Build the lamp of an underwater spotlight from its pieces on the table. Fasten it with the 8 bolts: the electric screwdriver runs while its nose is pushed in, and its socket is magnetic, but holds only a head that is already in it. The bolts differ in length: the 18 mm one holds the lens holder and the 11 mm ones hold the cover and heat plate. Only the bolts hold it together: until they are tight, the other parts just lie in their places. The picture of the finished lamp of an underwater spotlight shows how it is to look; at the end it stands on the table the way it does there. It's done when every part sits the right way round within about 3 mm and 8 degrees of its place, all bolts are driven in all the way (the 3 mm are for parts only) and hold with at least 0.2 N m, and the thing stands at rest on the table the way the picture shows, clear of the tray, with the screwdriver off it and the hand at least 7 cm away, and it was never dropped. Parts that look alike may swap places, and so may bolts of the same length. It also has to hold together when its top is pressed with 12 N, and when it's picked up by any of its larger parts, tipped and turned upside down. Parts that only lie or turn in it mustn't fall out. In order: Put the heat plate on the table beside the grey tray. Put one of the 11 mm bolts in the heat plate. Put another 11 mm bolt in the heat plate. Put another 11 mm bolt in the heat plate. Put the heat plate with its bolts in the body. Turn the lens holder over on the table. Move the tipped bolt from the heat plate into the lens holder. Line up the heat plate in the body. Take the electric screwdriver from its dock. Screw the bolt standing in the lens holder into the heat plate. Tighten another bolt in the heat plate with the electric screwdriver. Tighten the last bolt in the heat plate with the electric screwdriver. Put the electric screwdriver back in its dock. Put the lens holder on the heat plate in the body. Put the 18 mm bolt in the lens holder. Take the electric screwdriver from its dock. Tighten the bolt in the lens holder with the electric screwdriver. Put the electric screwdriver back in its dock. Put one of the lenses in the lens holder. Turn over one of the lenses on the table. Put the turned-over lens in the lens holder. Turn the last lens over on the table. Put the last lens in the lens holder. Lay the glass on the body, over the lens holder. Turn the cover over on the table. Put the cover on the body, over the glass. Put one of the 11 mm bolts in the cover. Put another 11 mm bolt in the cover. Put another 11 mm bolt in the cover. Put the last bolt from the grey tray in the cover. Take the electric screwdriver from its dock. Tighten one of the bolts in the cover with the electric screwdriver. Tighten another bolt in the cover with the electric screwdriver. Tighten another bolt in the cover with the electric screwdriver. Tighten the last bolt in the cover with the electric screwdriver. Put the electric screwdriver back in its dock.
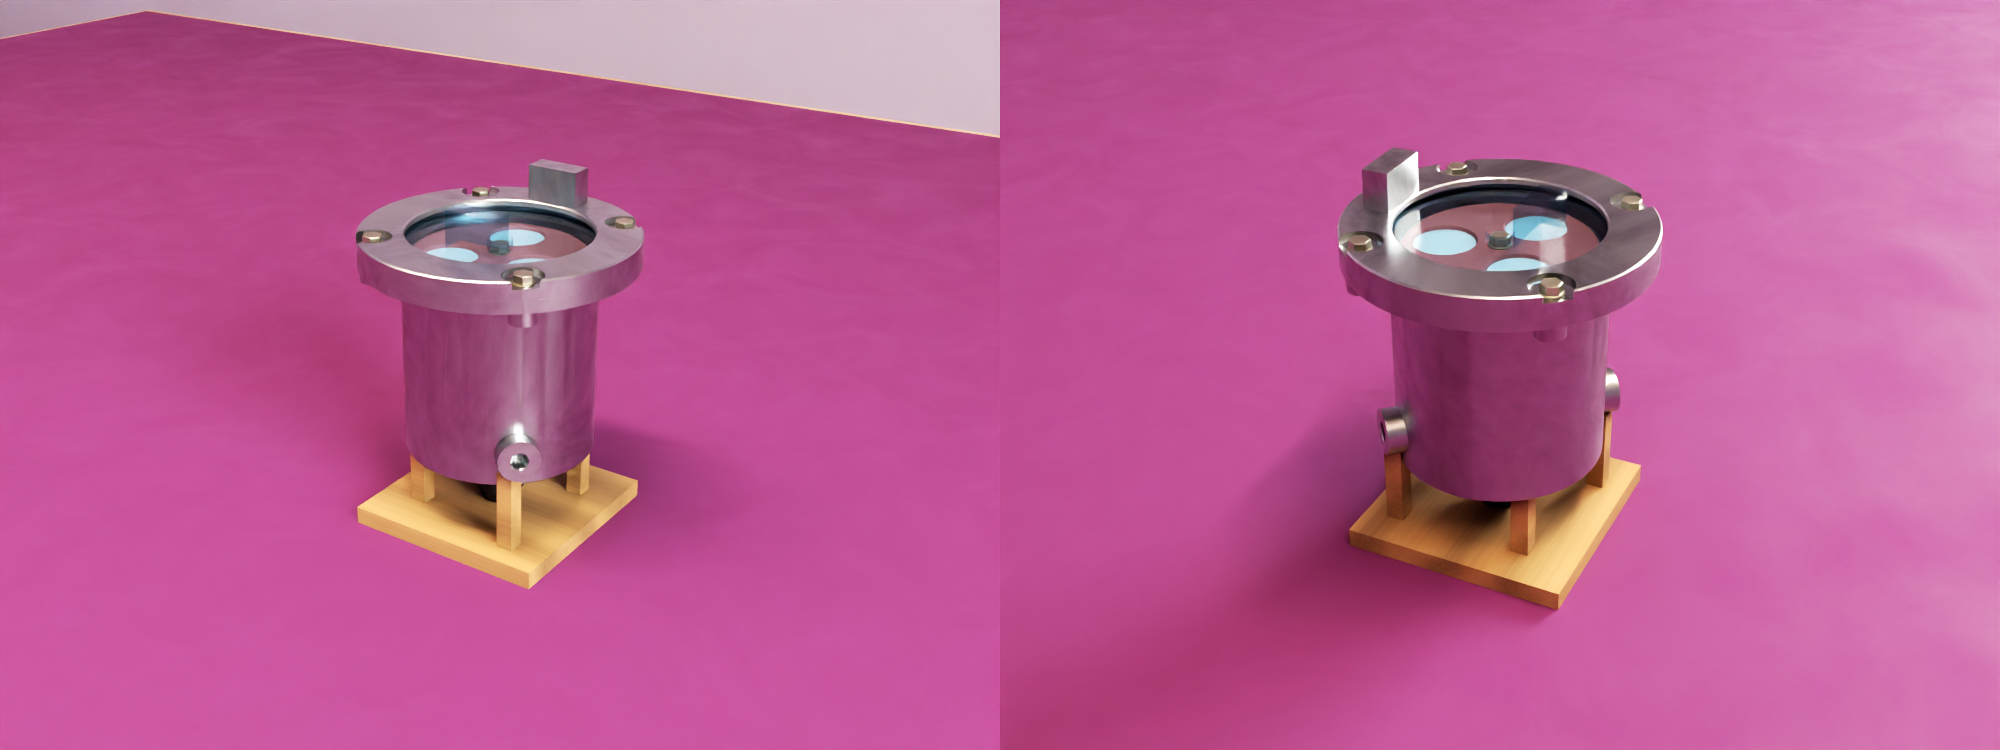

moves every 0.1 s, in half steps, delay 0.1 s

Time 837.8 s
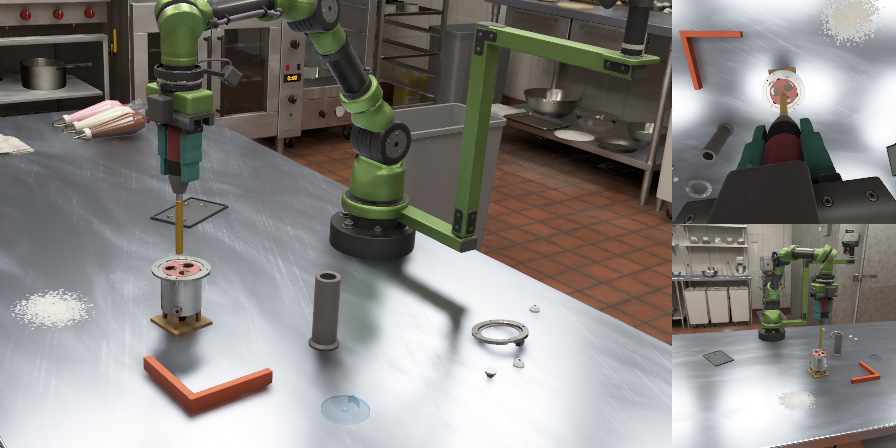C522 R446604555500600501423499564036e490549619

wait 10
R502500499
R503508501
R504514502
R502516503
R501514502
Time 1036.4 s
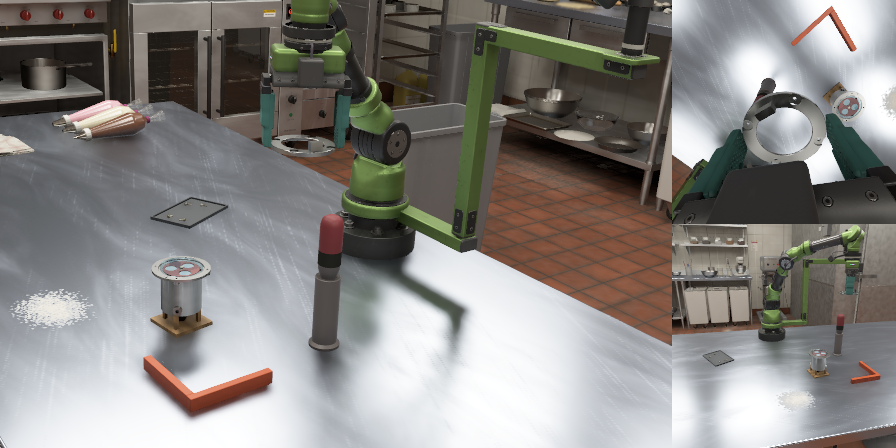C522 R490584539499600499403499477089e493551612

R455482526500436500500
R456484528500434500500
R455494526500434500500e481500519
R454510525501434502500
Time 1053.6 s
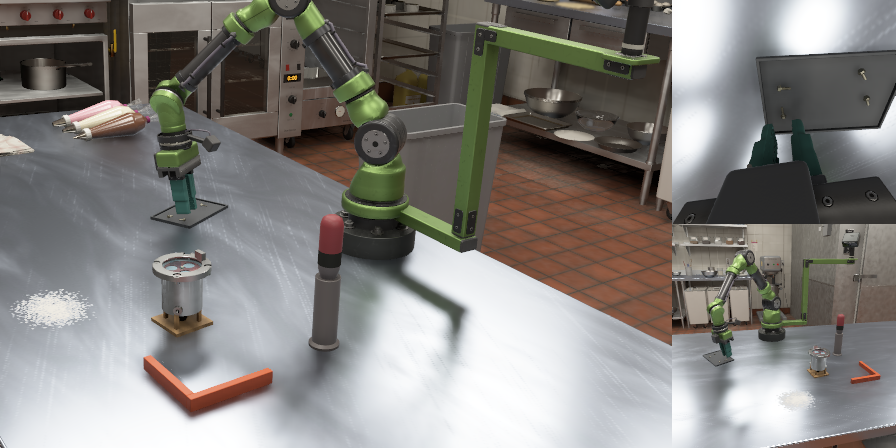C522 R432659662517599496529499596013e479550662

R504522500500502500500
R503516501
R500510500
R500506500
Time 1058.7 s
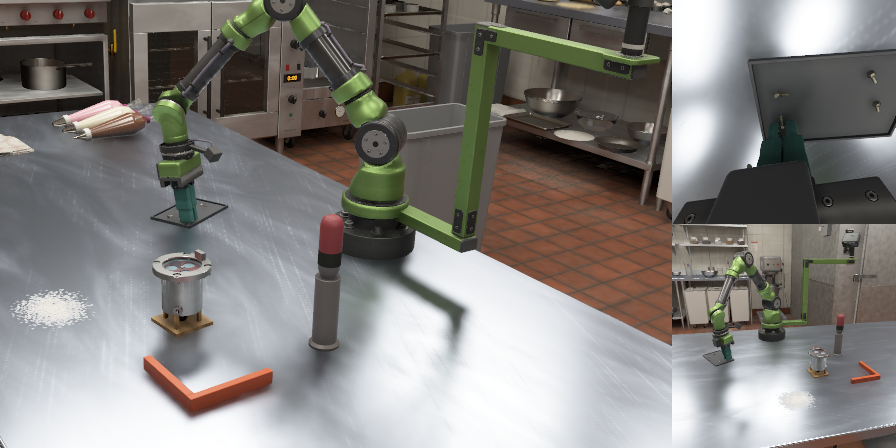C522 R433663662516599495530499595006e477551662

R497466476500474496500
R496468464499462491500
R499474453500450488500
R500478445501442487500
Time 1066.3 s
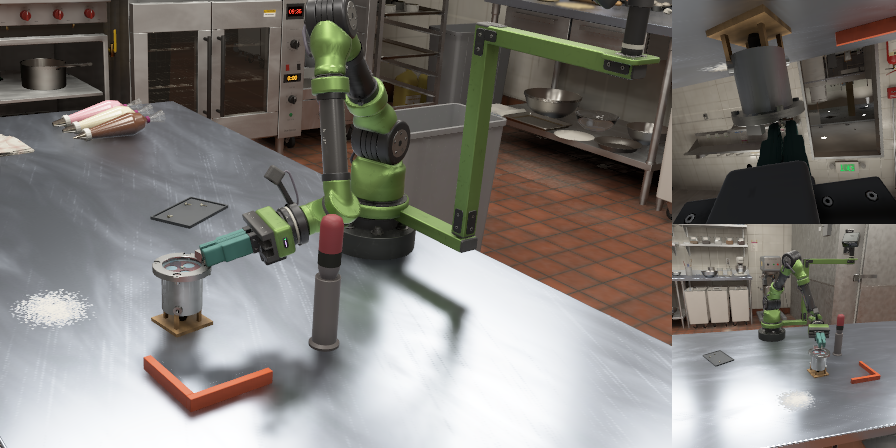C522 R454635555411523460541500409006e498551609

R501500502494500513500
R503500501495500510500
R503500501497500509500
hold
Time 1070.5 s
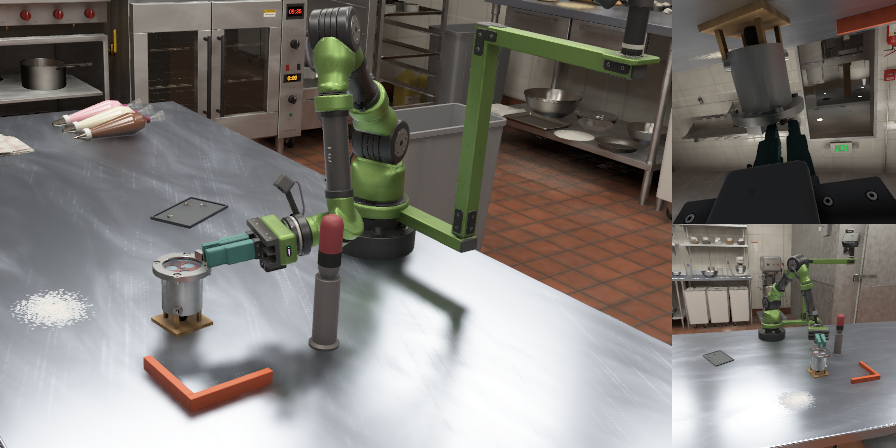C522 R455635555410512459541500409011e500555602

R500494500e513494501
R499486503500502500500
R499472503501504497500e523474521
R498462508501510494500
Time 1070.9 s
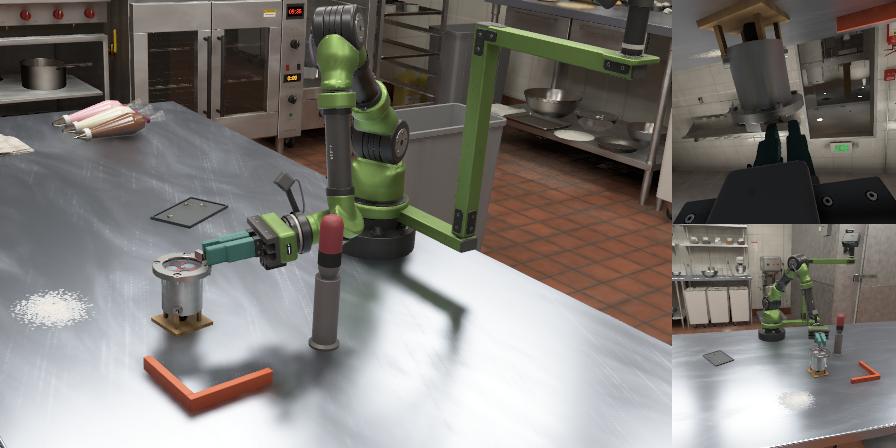C522 R455634555409512460541500409011e502554603

R493460519502520489500
R489464531504534483500
R487474542505546478500
R486484549502554473500
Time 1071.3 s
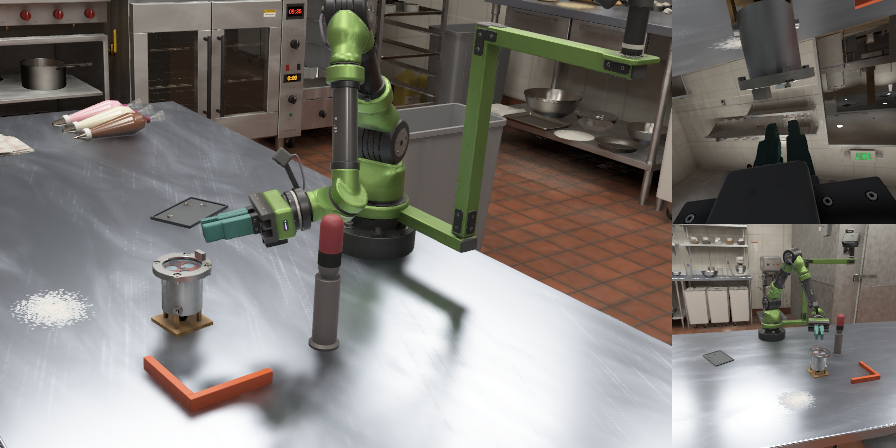C522 R454626559405520474526499403011e506546611

R489490553500556471500
R490492551498556471500
R492492550495558470500
R494492549492558472504
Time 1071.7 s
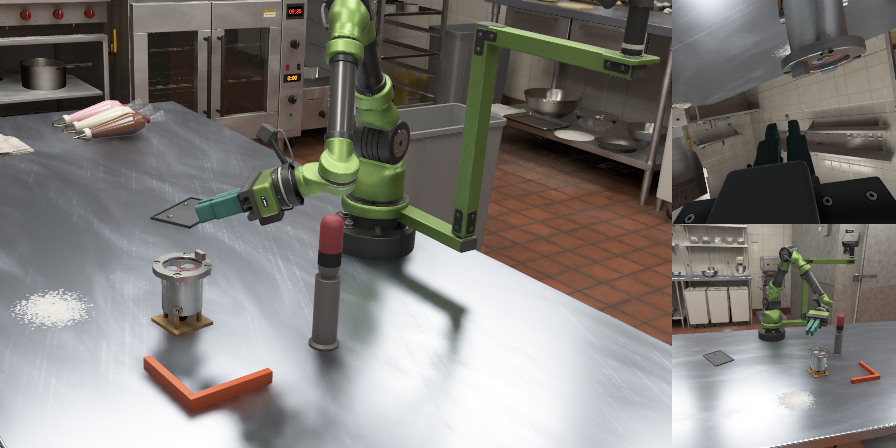C522 R451623570410540514484499401011e506544616

R495492548487558473500
R497492547485558474500
R496492545485556476500e474502515
R496494545481556479500
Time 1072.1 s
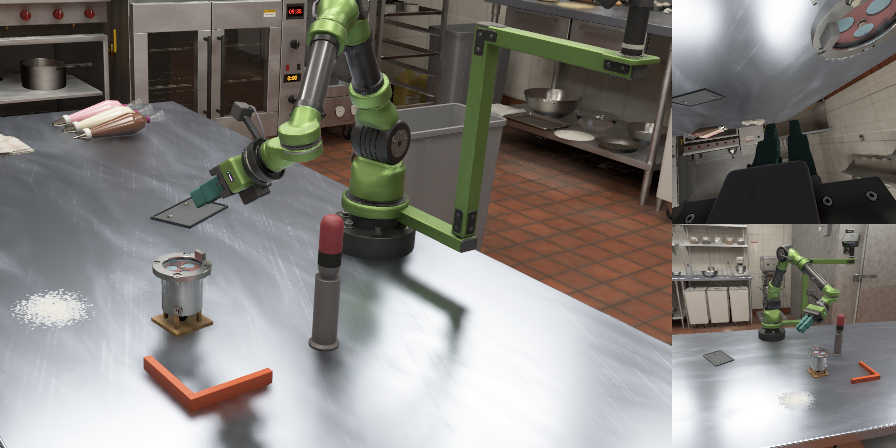C522 R449621581434560545443498418015e503544618

R497496543478558481500
R496496538476558485500
R495498537474556486500
R495498537474556488503
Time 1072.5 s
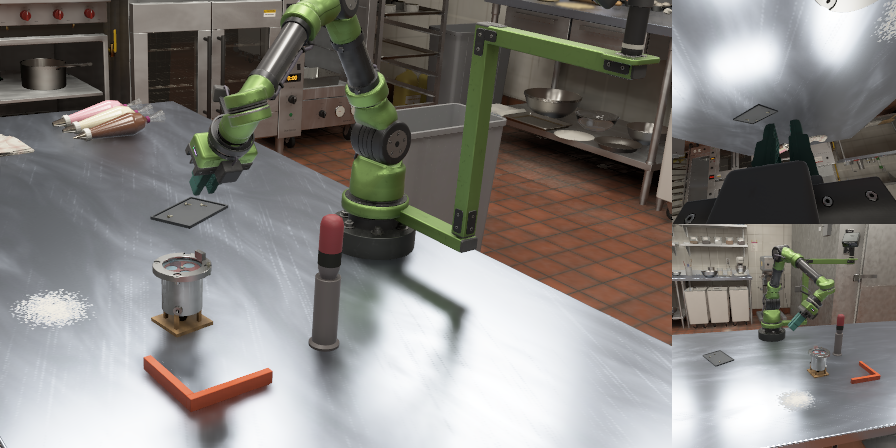C522 R448620591471578555411498455015e497543624

R495500537471558492500
R496504534471558495500
R493508530471556500500
R491512530472556501500
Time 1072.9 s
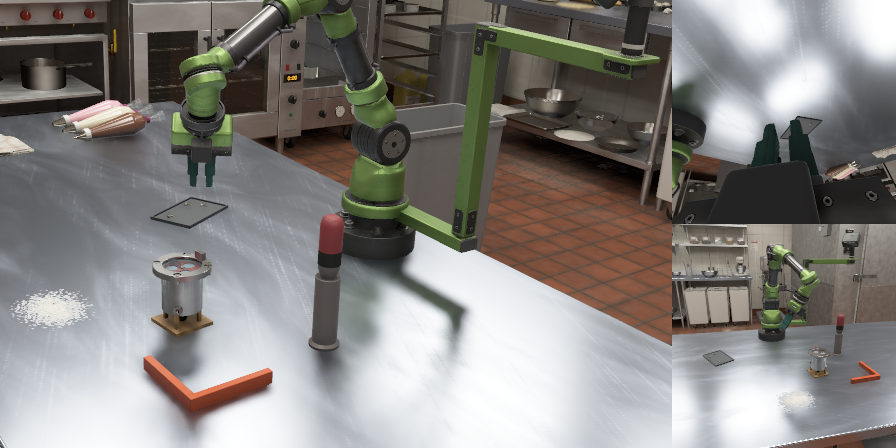C522 R447620599498590543400498498018e496542631

R489510531472556504500
R489508531472556508500
R486508530473556513500
R484510531475556513504
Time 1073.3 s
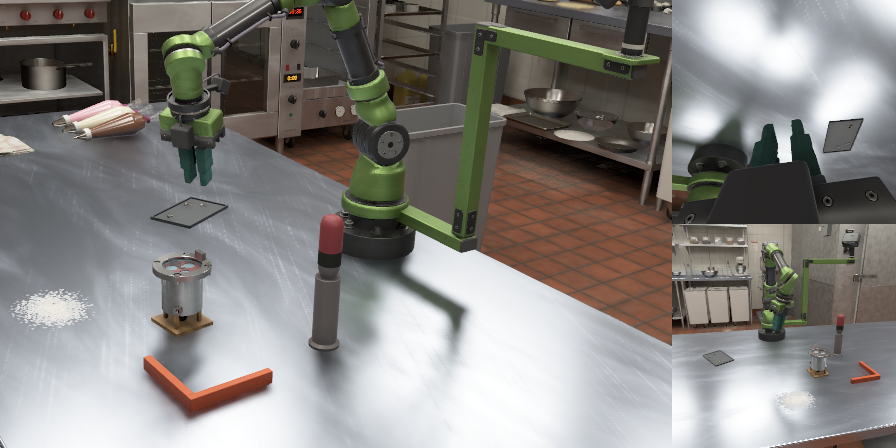C522 R445622605507597523407498536018e498539637

R486508533478558514500
R486506533483560514504
R485508536491560508500
R484510539497562502500
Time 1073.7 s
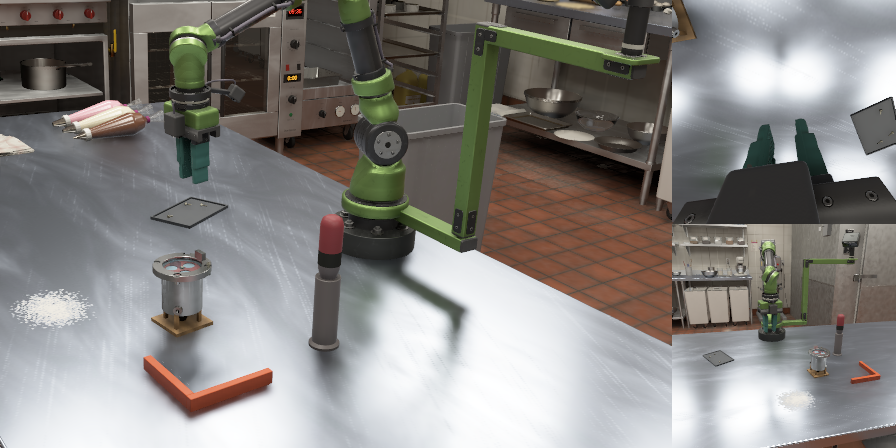C522 R442624613502600503436499577026e504536643

R484510541499564498500
R485508543501564494500
R486508545501564494500
R488508544501564494500
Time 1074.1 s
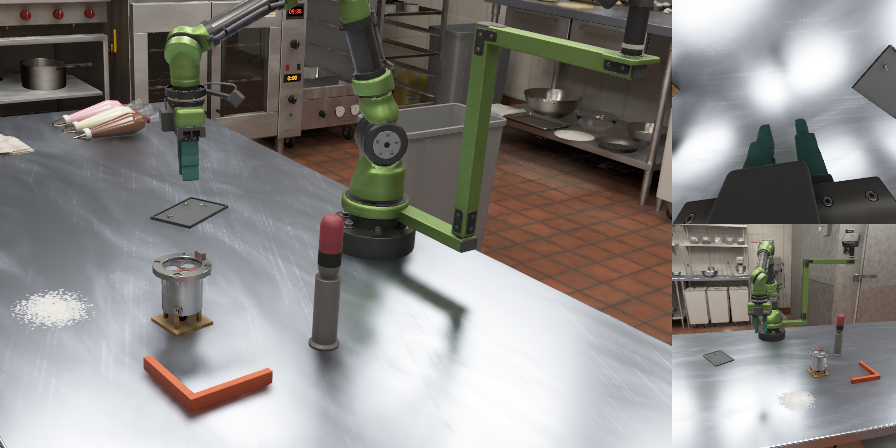C522 R439626621504600501474500597026e503537644

R487508542500566493500
R485510540500566493500
R485516543498564494500
R485518543497564495500
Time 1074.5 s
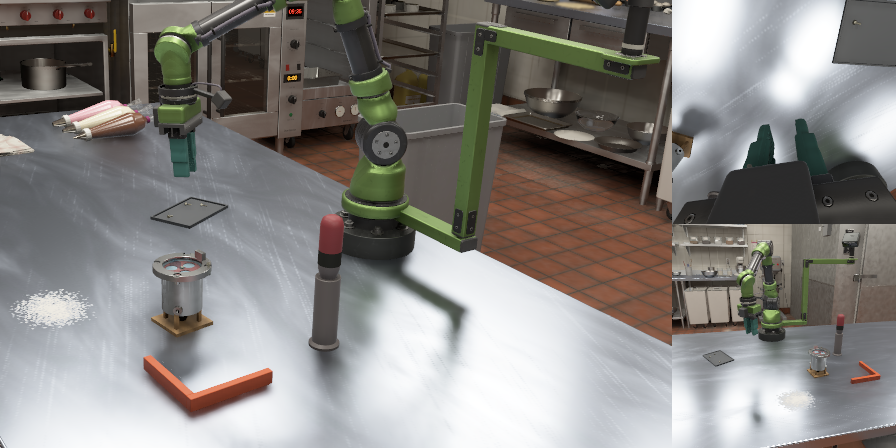C522 R436628630509600498525500597026e499538645

R483522540497566495500
R484524539497566495500
R484528539497564495500
R484530539495564496500
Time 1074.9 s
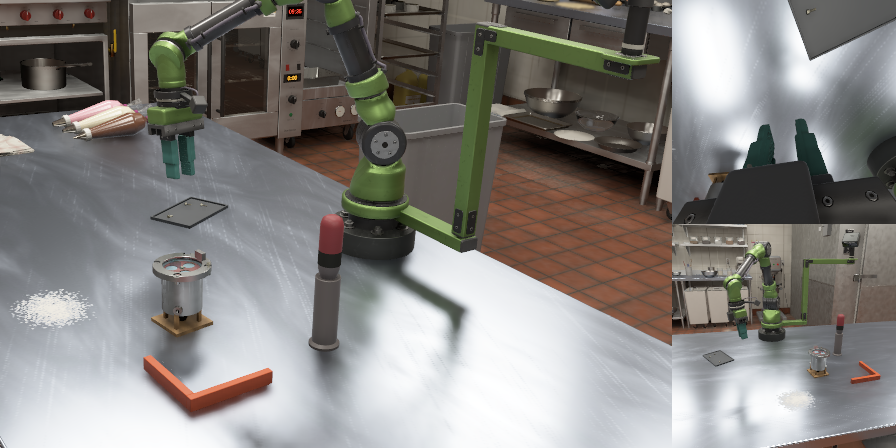C522 R432634641510599489573500568026e493540647

R483532540493564497500e479510519
R481532541494564499500
R481534541494566499500
R482534542494566499500
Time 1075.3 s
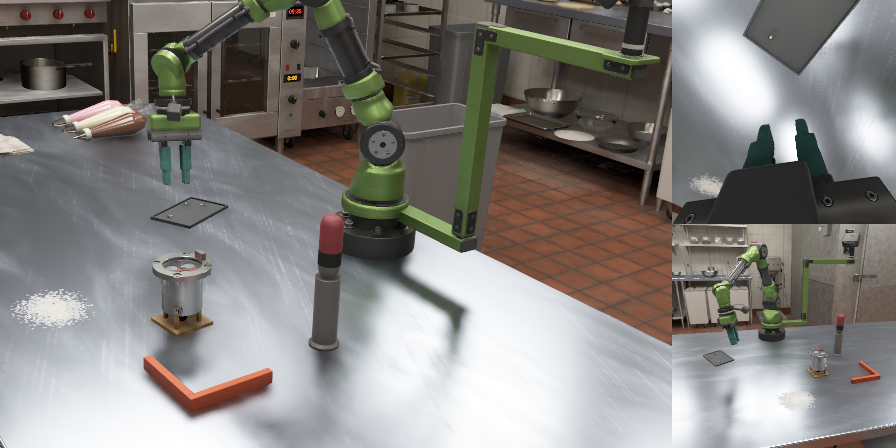C522 R428640648506598482595500531026e490542650

R480534544493564500500
R481536541494564502500
R483536540495562503500
R485536536497554502500
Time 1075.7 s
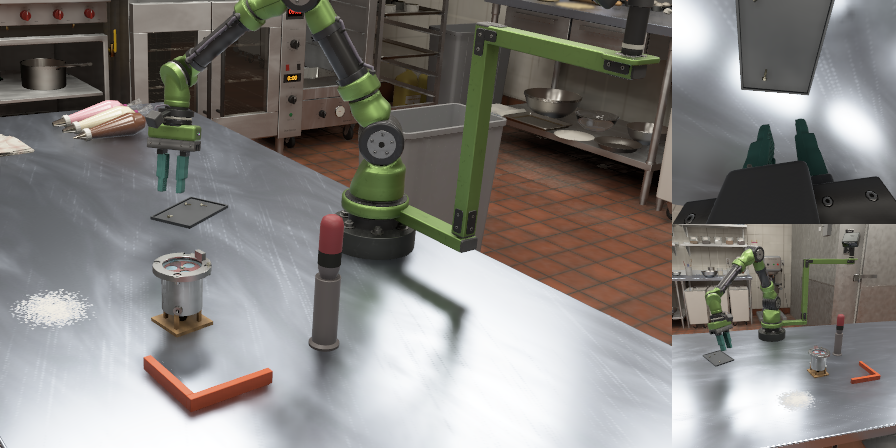C522 R424648657496597476598500481026e485545652

R488536529497540502500
R492534522498526501500
R495524510500514500500
R498514504
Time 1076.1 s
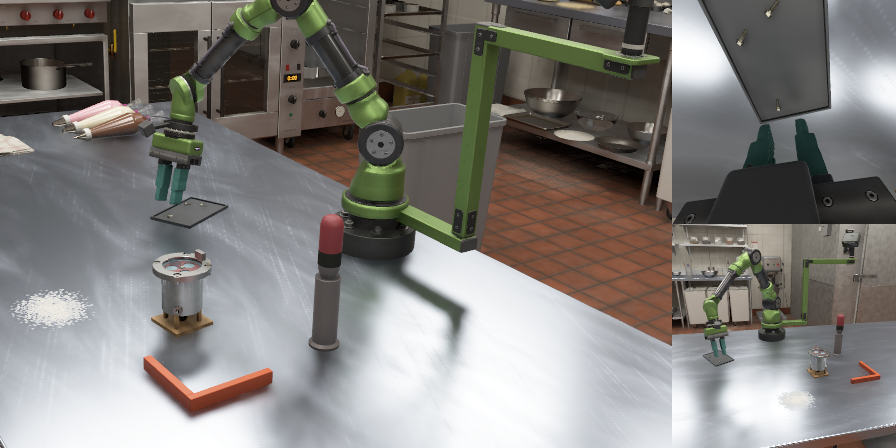C522 R421656664487596476587500451026e481548654

hold
hold
hold
hold
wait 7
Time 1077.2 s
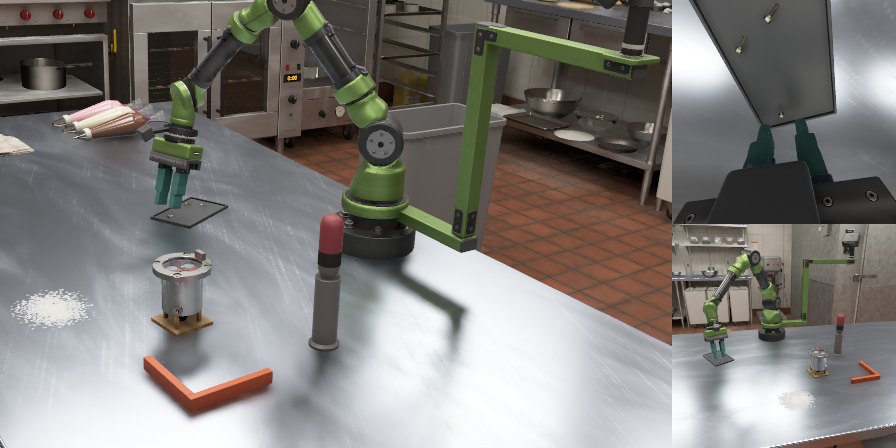C522 R421657665486596477586500449026e480548654

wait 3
R499502498498500501494
R498508497498502501500
R498516497500504500487
R497522495
R495522496500502500500
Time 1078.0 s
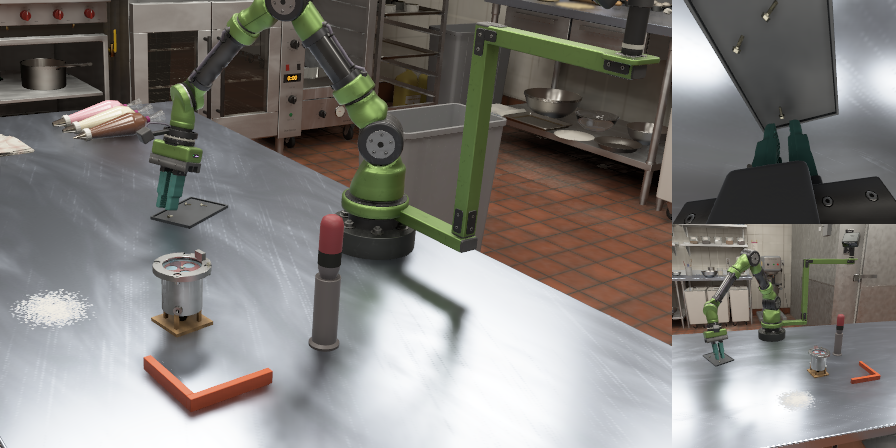C522 R420659664486596477585500448013e479549654

R497516499
R498510501
R497506499
R500504500
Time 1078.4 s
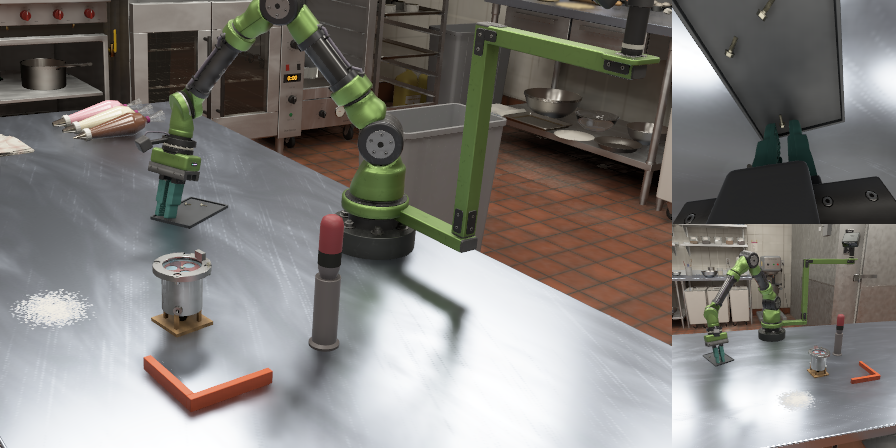C522 R420663664486596477585500447013e476551655

R500502500
hold
hold
hold
hold
R500502500500500500487
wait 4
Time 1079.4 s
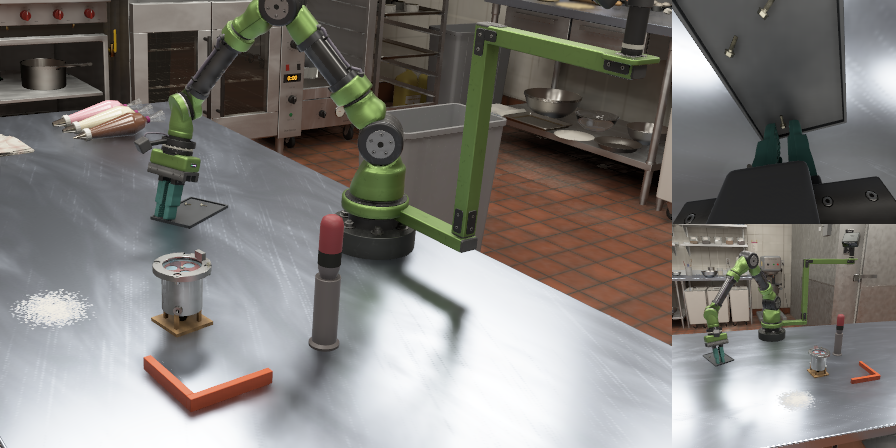C522 R420663664486596477585500447013e476551655

hold
hold
R500502500
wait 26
R500500500
R498496501
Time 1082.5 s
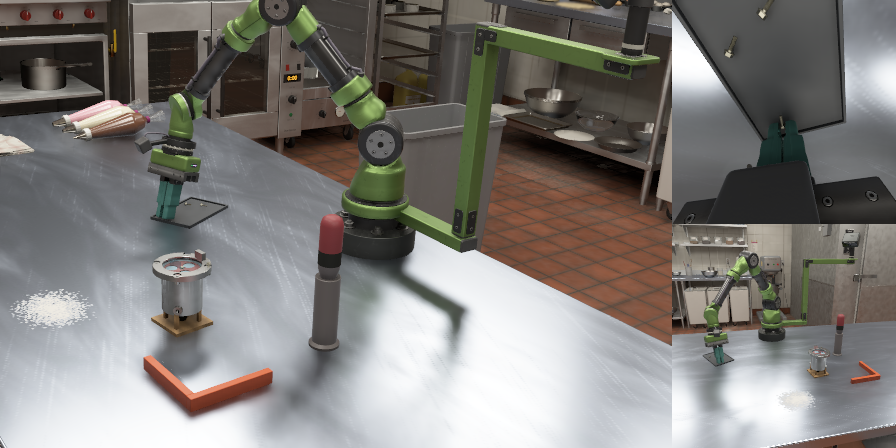C522 R420663664486596477585500447006e476551655

R500486496
R501474483497496502500
R504468466491488504500
R509468447487480506500
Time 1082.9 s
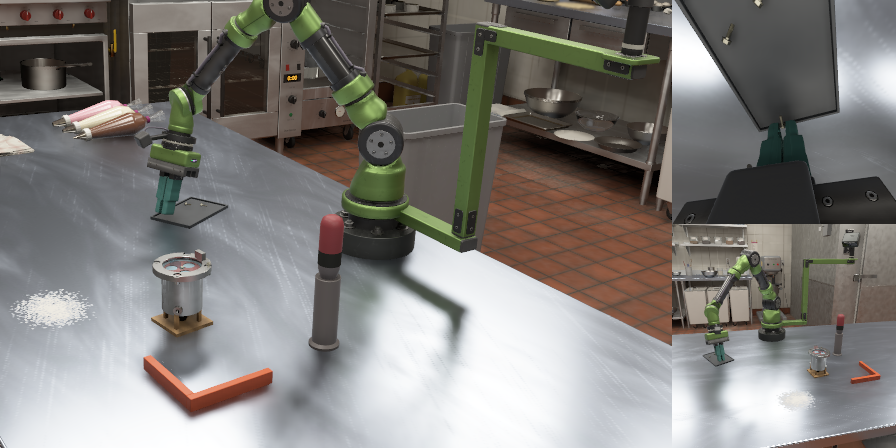C522 R420658660485595473587500451006e479549654

R510468427481474507500
R511468410478468510500
R513472401475464509500
R512474397474464507500
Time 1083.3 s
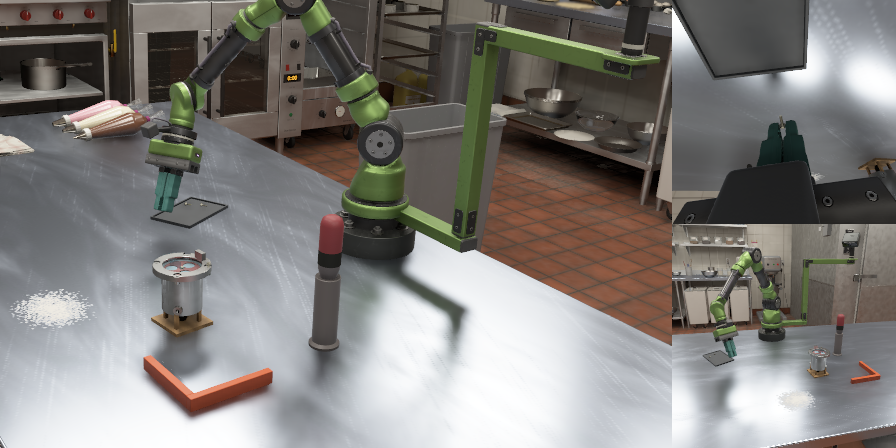C522 R422652644487590458595500469006e483546654

R512474397472464504500
R512476397471464502500
R514478400472464501500
R516476402472464501500e476518503
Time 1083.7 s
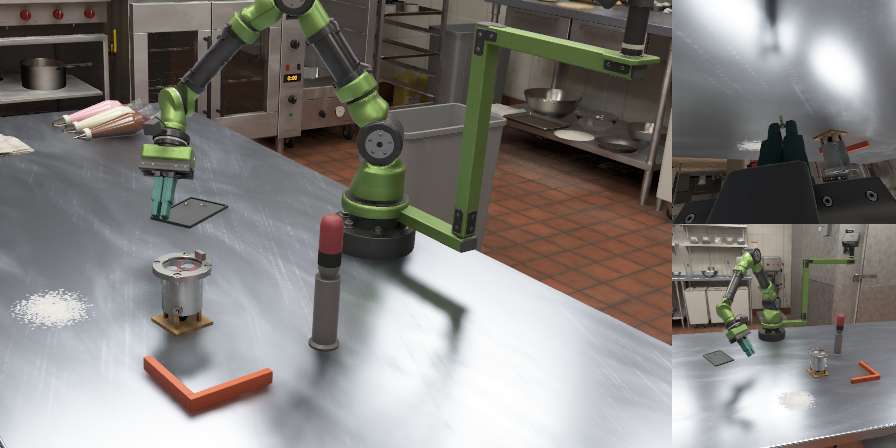C522 R425647621499578438600499497006e482547654

R516474402473464498500
R516474402472464497500
R517474401472464494500
R520474402473466491500
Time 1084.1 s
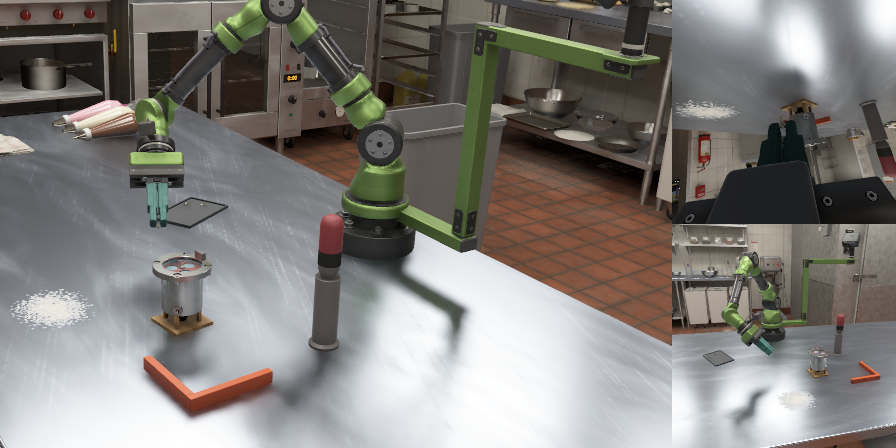C522 R429641596523562425596499528006e473553653

R522476408476466492500
R517480420478470492500
R512484438483476492500
R506488458488484493500
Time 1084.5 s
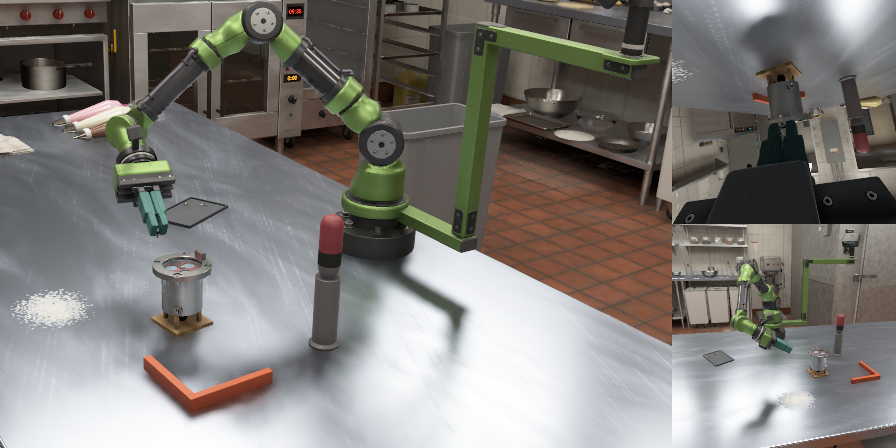C522 R433637580542549423588500548006e466560649

R502492477493492497500
hold
hold
hold
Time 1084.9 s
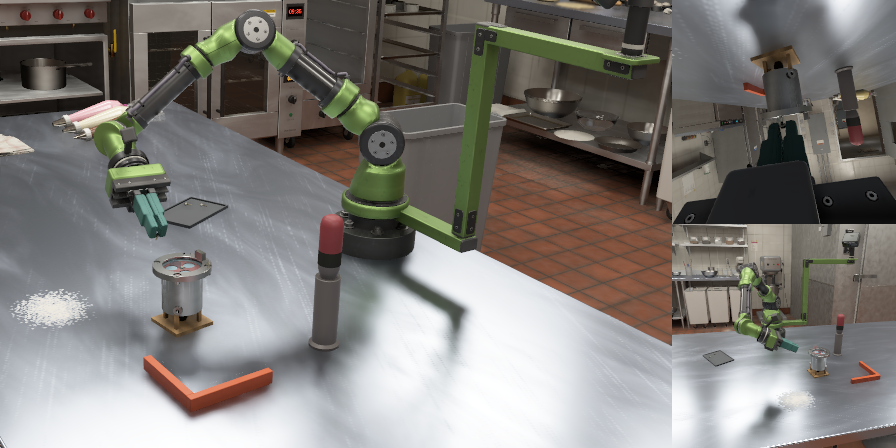C522 R434635576547544424585500553006e463564647

R500500500
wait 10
R502500499
R514496489
R532490472
R546486456
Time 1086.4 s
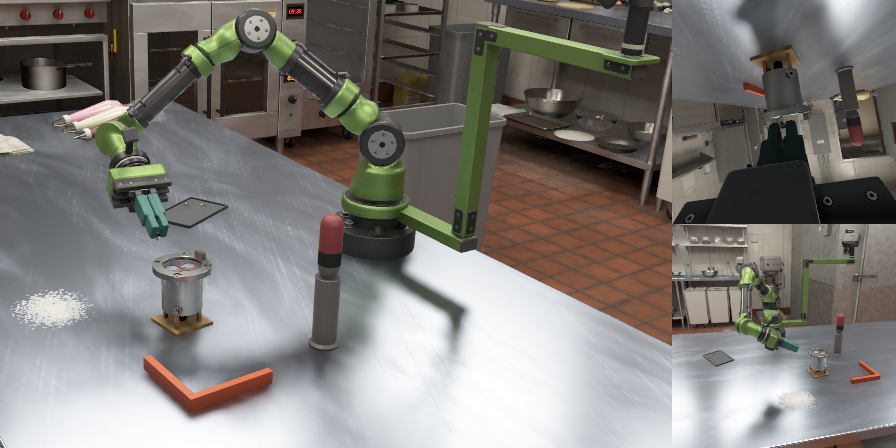C522 R435635575547545424585500553006e464563646

R555486448
R548496457
R534508471
R516512485
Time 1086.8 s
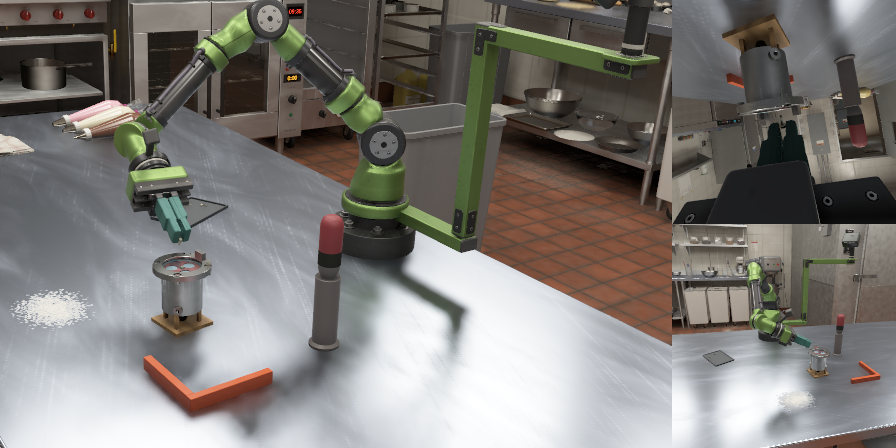C522 R446633565547545424585500553006e469558642

R506512494
R503510501
R503508501
hold
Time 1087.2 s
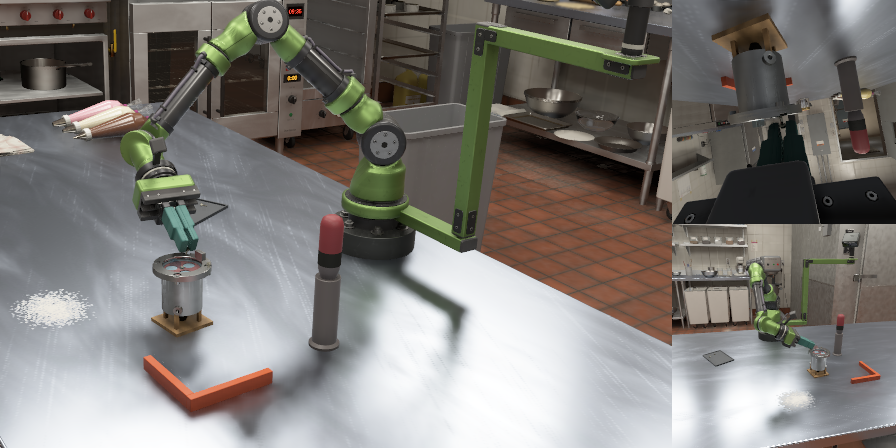C522 R448635563547544424585500553006e468559641

hold
R499500498
hold
hold
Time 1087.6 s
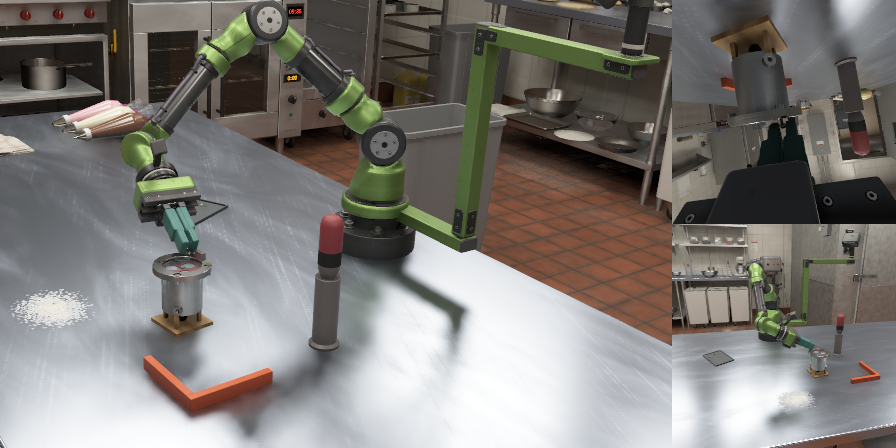C522 R448636563547544424585500553006e468559641

R502500499499500498500
R503500501495500496500
R501498502490500495500
R498498501487500494500e481520519
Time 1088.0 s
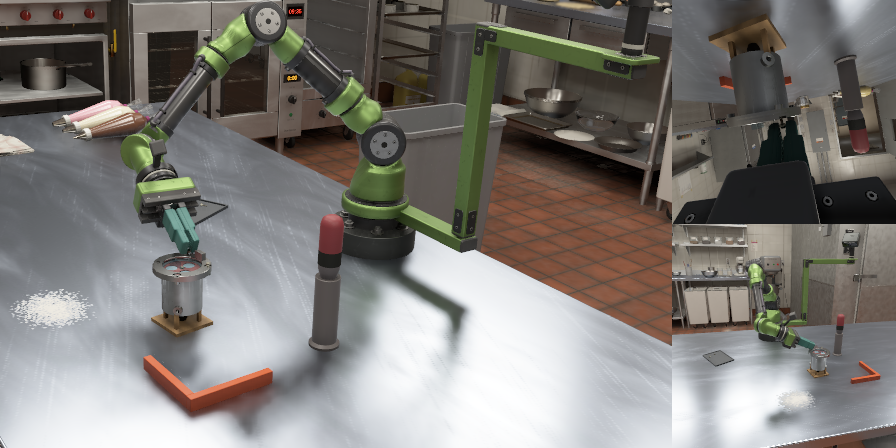C522 R448636563548542423585500553006e468559641

R498500501487500491500
R497500502486500490500
R497500502487500491500
R498500501486500493500
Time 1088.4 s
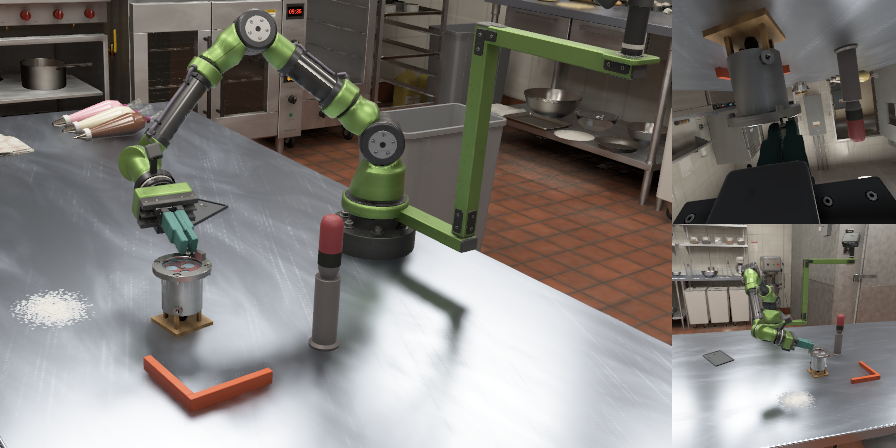C522 R448635563551529419585500553006e463565646

R499500503487500494500
R500500500488500493500
R498500501488500493500
R498500501487500491500
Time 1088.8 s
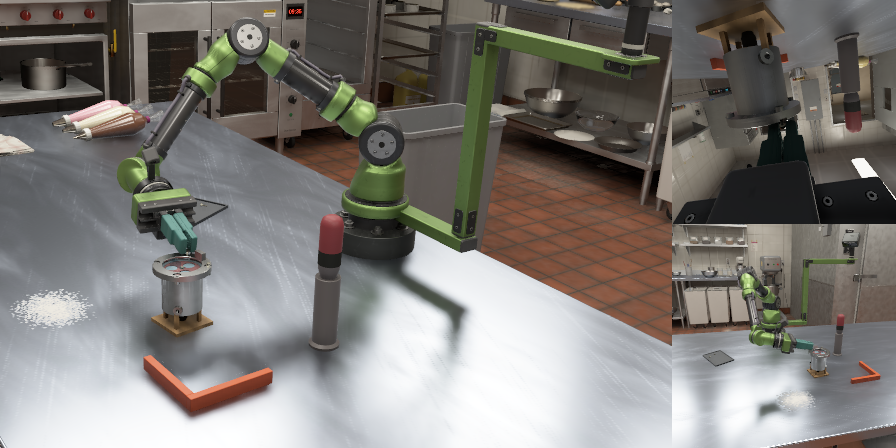C522 R448635564552520417585500553006e460569647

R498502501487500491500
R501502502488500493500
R501500502488500493500
R501500502488500493500
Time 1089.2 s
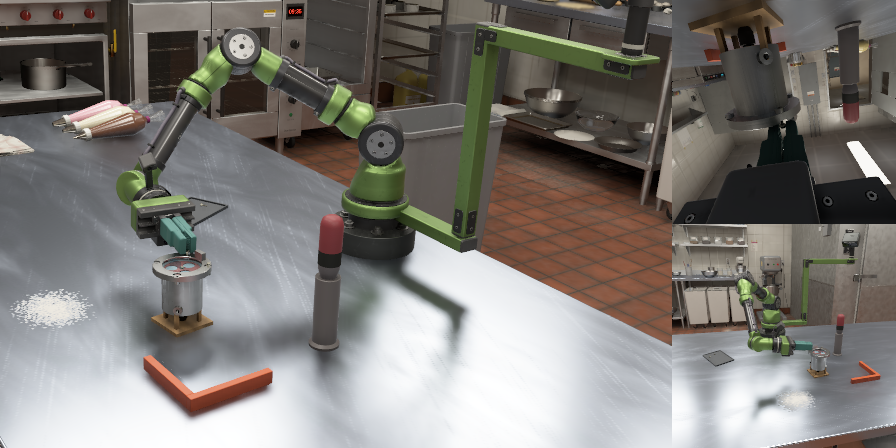C522 R447635564553509415585500553006e457574650

R498502501491500494500
R500502500495500496500
R500500500
hold
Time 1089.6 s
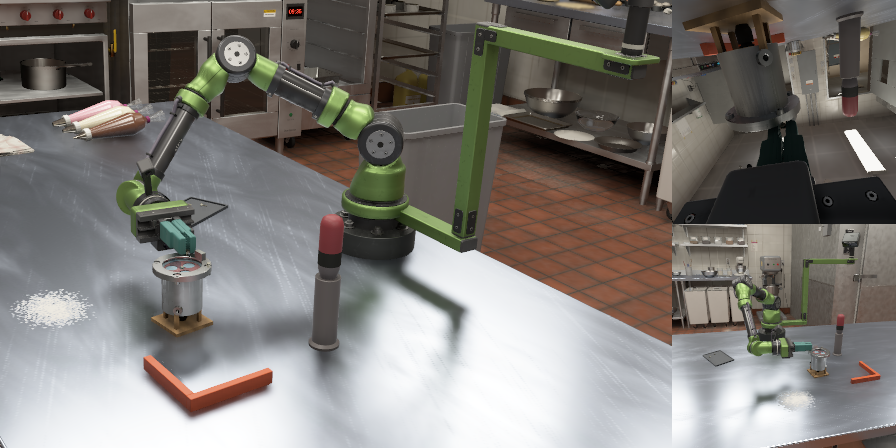C522 R447636565553502415585500553006e455578651

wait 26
R500500500500500500514
R500500500500500500505
hold
hold
hold
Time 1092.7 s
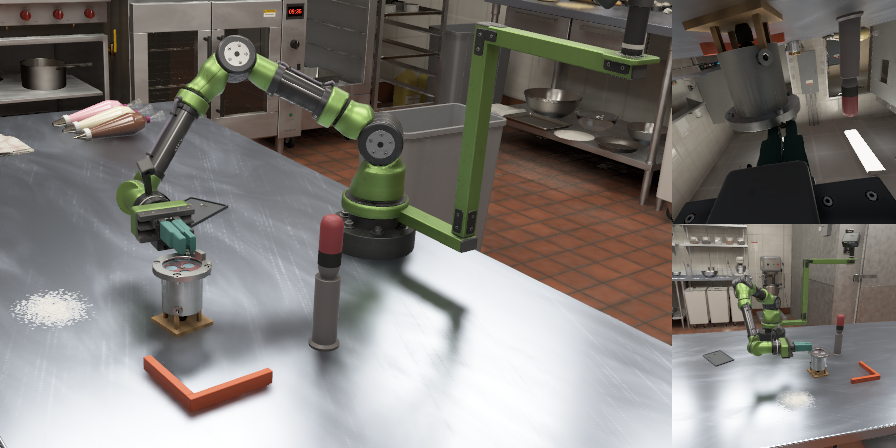C522 R447636565553502415585500553011e455578651

hold
hold
R500496500
R500490500
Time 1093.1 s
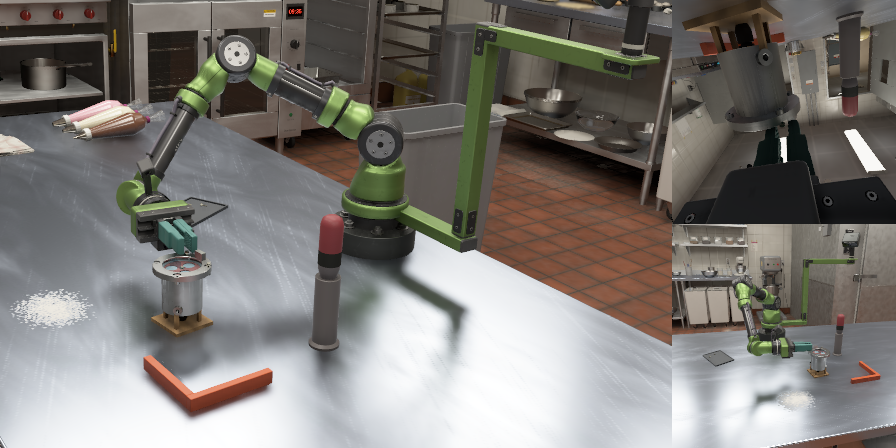C522 R447636565553502415585500553011e455578651

R501478502
R500468507504502502500
R497470518513510506500
R495480529524518511500
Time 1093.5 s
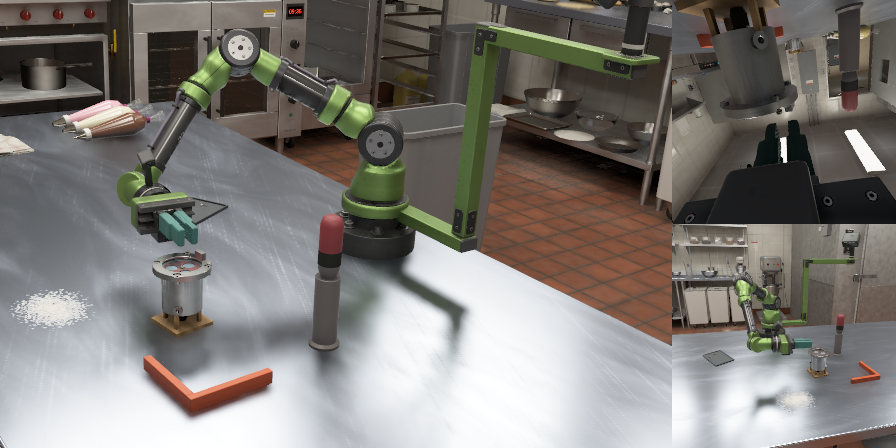C522 R447630566551505414586500551011e459570652

R490496544533522514500
R486512556541528516504
R486522566547532517500
R486526571550532515500
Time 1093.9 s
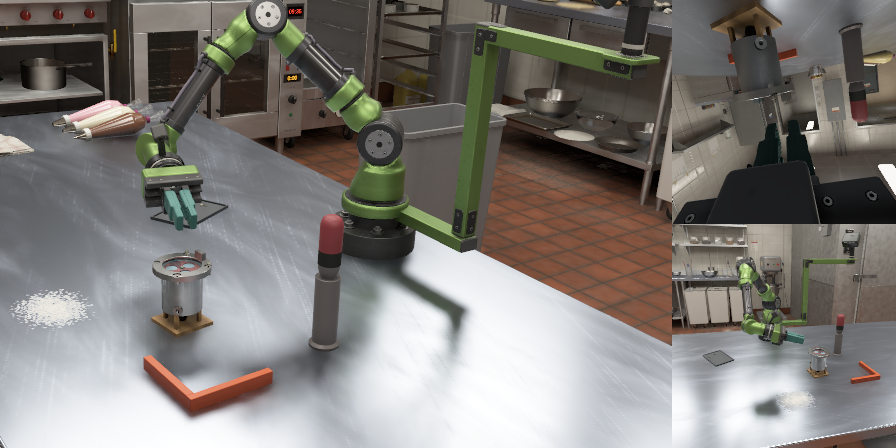C522 R445630576532534412594499533011e475552653

R487524572551532512500
R487522572550532508500
R487520572553532504500
R488520574553532501504
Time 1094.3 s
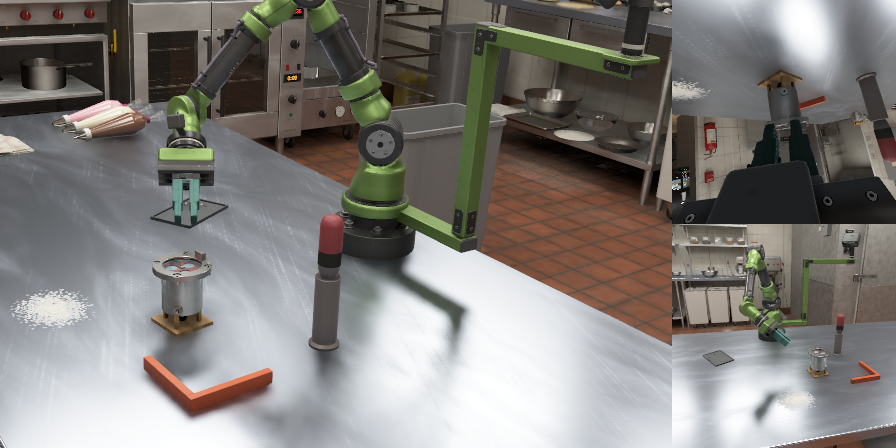C522 R442635591509564424599499511015e488543650

R491520575553532497500
R492520576552534495500
R491516579552534493500
R494514580552534488500
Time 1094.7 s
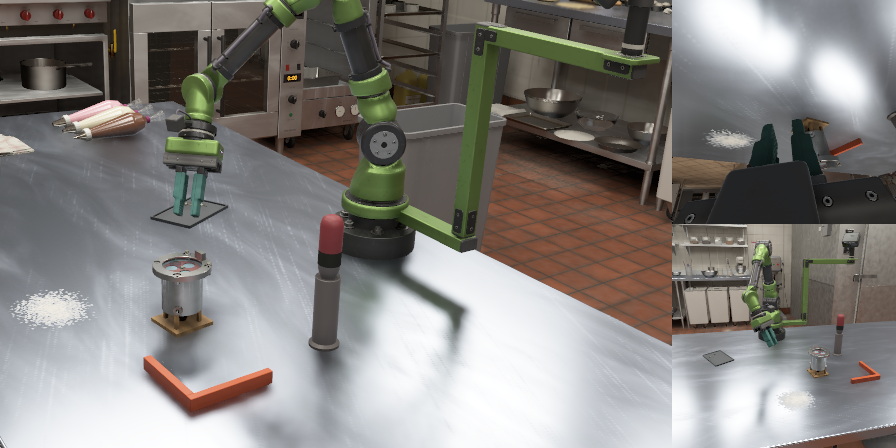C522 R440639607494589454599499485019e500537646

R495516581548534486500
R496516583541536486507
R499516587527540487500
R498514589516544492500
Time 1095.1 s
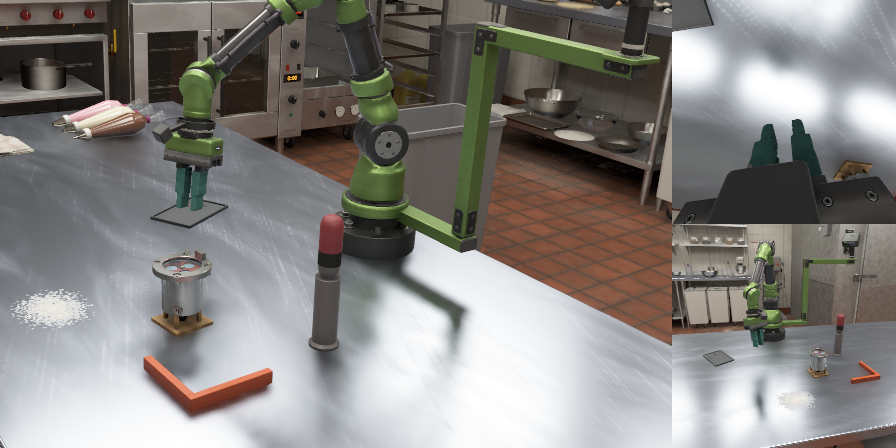C522 R438643628496600492590500456019e500538643

R496516593506548498500
R492518595499550503500
R492520598496550505500
R493520600494550506500
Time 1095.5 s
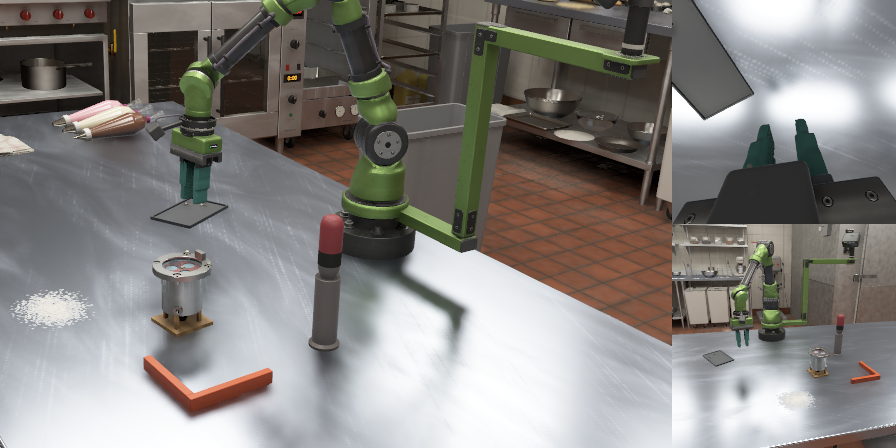C522 R437646646496600496571500430026e499538645

R493518600495550508500
R493516600497550509500
R491520596498548508500e478510533
R486522590497544507500
